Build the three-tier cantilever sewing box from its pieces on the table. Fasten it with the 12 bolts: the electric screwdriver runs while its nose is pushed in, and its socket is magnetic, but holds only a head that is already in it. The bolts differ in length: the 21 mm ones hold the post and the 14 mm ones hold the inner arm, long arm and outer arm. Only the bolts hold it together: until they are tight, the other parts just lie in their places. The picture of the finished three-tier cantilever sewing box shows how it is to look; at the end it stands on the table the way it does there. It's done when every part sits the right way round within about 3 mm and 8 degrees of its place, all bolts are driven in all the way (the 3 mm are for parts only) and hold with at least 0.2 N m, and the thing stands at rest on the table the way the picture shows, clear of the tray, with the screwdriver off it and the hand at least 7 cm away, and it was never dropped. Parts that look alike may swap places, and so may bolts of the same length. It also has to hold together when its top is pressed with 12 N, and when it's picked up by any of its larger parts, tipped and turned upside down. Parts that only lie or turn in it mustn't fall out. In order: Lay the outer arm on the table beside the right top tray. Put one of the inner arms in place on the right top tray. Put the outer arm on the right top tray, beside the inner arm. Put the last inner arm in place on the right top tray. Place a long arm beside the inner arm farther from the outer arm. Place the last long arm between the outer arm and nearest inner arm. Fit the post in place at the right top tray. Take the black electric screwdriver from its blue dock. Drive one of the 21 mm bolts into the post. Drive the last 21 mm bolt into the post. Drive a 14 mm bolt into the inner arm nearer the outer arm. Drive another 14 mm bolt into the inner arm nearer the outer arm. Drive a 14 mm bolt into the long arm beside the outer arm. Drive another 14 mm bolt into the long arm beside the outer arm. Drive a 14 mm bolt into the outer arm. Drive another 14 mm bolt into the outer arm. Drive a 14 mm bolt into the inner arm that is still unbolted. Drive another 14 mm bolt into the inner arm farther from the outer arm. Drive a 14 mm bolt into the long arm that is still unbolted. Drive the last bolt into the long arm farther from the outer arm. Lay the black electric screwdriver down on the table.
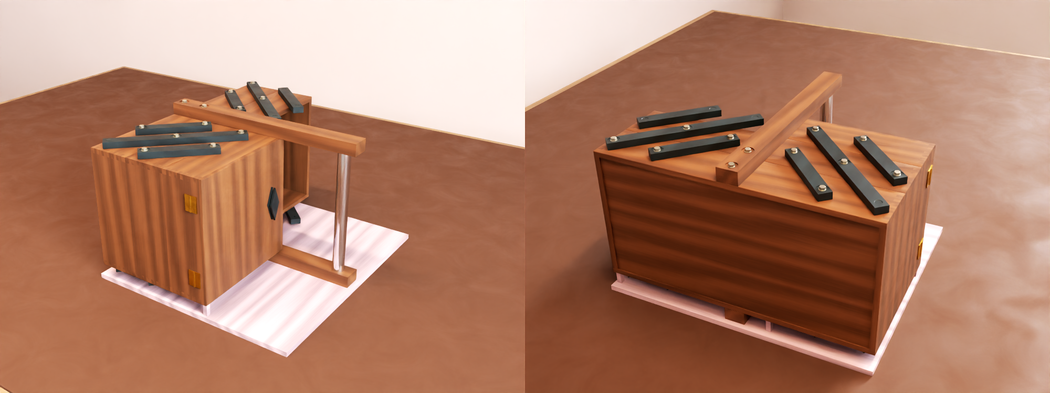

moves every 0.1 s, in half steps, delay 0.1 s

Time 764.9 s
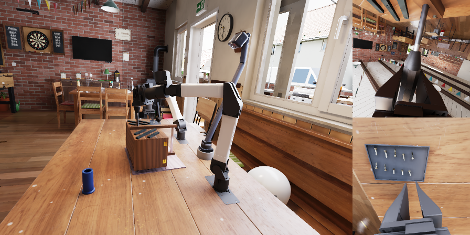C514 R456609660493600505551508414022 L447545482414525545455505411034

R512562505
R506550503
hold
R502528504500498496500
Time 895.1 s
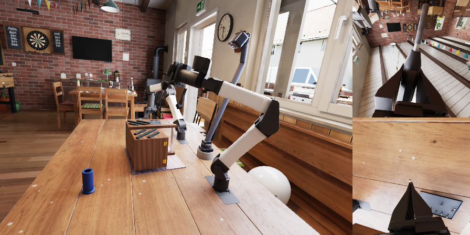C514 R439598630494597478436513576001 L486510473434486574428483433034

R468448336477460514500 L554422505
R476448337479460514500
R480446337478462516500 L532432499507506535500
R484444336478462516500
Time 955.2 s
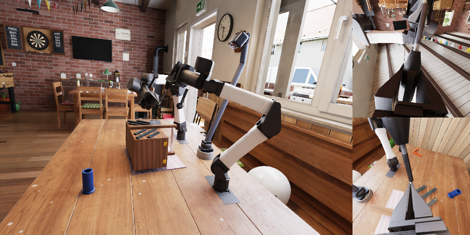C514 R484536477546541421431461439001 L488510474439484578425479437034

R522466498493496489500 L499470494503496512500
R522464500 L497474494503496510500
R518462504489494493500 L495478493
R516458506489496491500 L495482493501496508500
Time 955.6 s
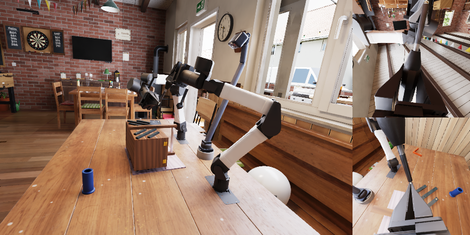C514 R484536476546541421429465439001 L488510474439484578425479437034

R516456506487496491500 L492486495501496506500
R518454506485494492500 L492488495
R519454508482492498500
R519456510480490502500
R519456510480488504500
R519456510480490504500
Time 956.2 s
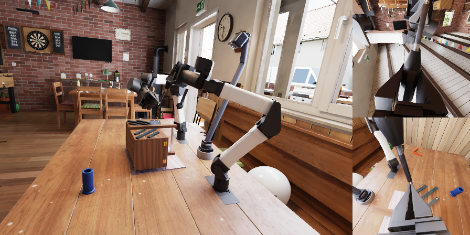C514 R483536476546541421428466440001 L488510474439484578425479437034

R517454510482492498500
R515454510484494494500
hold
R515454510482494496500
R517454512480492502500
R517456512480490504500
R519456512477490506500
R517456512
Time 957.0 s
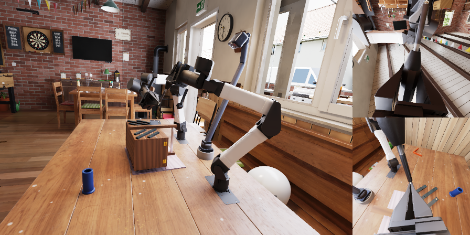C514 R483536477546541421429464440001 L488510474439484578425479437034

R515456512482492500500
R515454510484494496500
R521454506485494492500
R526454505485492492500
R528454505482490496500
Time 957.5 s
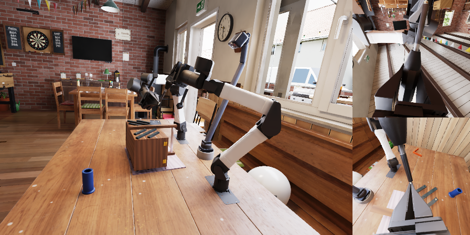C514 R484536476546541421429464440001 L488510474439484578425479437034

R527456507482488500500
R527456507
R528454505482490498500
R528454505485490492500
R526454505487492493500
R521454508484492496500
R517454510482492498500
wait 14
L490488495
R527442511478488496500 L486502495500494500500
R537428512472484495500 L480524494497494492500
R549410517467480493500 L474546495494492483500
R560394522461476490500 L468568495492492477500
R568382527455472489500 L464586496491492471500
R575370532451468487500 L464598496489490467500
R577368534 L464600494489490465500
R577370534451466489500 L466600495
L466598495
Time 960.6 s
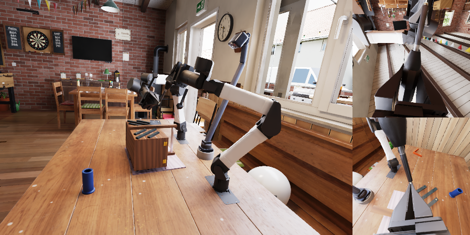C514 R484535476547539421429463440001 L487512475439486578425480437034

L466596495
R558398526463476492500 L477560492492492481500
R533432515476486496500 L491510491498494498500
R515460510488494499500 L503476488503494512500
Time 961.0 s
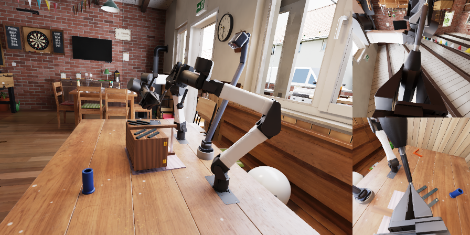C514 R484535477547539421429463439001 L487511475439486578425480437034

R502482504496500502500 L513450489506496521500
R494496501502502504500 L513442489506496525500
R488508499505506507500 L509438487505494527500
R486512499507508509500 L510438485
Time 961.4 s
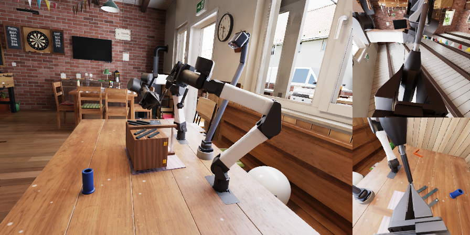C514 R484536477547540422429464439001 L488510474439483578425480437034

R488514497 L510438485
hold
L509438487
R494504497
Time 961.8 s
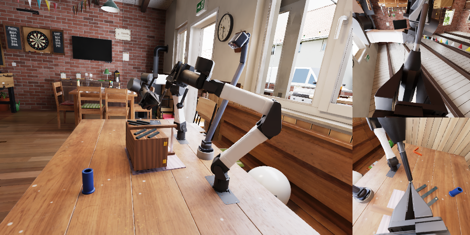C514 R483537477545543422429464439001 L488509474439483577425479437034

R494502497
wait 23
R494506499
R490522503498498502500
R481544510496496504500
R467576527501498510500
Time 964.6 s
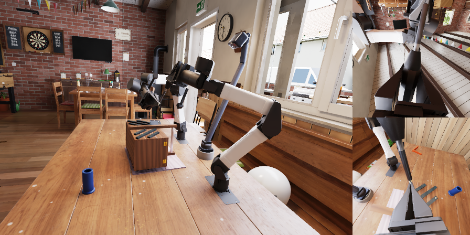C514 R483538477545543422429464440001 L488509474439483577426479437034

R451598547508502517500
R439594570509506529500
R431582588510508541500
R432578602514508546500
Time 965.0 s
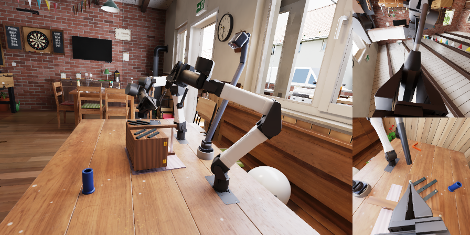C514 R476547483540547421430460441001 L488509474439483577426479437034

R435576612517506548500
R442574621519504548500
R447574625521500546500
R449580628524496543500
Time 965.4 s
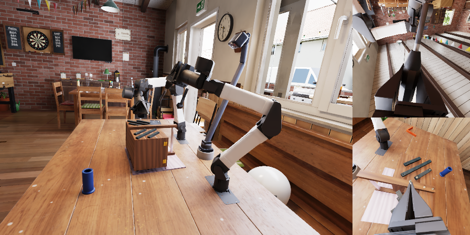C514 R464557496525558422434452443001 L488509474439483577426479437034

R451586630526492539500
R454586634528488537500
R458584637531486535500
R458576639531484535500
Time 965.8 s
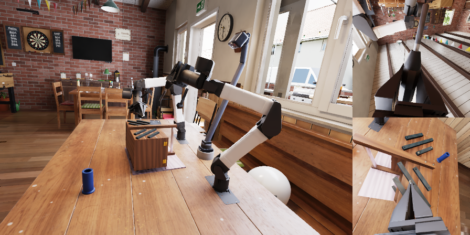C514 R455566513512568427443445439001 L488509474439483577426479437034

R460570641531482535500
R466566643531478533500
R471562646531476533500
R477560646531474529500
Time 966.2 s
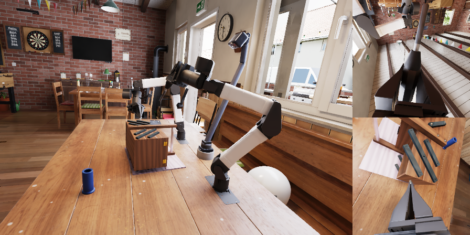C514 R449574532503577436453445431001 L488509474439483577426479437034

R481558647531472527500
R485556649532470525500
R487556649532468523500
R491556654530466521500
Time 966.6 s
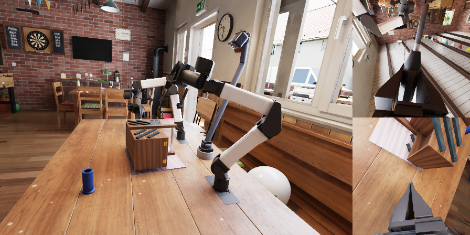C514 R446581551498584446465449422001 L488509474439483577426479437034

R493556654530464519500
R492556656532464519500
R492556656532462519500
R496554658532462519500
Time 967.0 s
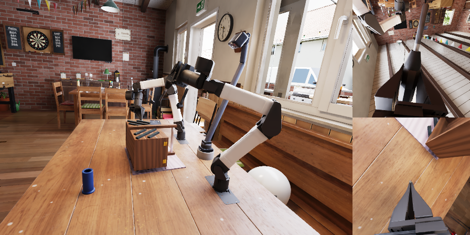C514 R444588571495590456477456413001 L488509474439483577426479437034

R498552663532462517500
R500552663531462515500
R500550665531460513500
R504546665531460513500
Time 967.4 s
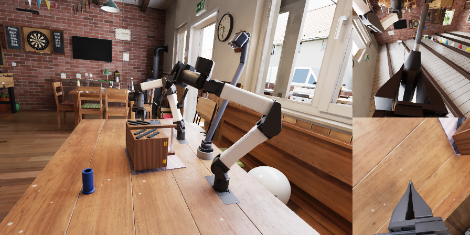C514 R446595591495594466490466407001 L488509474439483577426479437034

R507544668531460511500
R513540668531460509500
R517538671531462509500
R519536673531462507500
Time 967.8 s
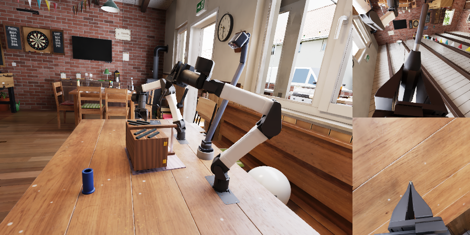C514 R448600611495597476504476403001 L488509474439483577426479437034

R521536671532462505500
R521534669532464503500
R523534667532464503500
R525536667532466501500
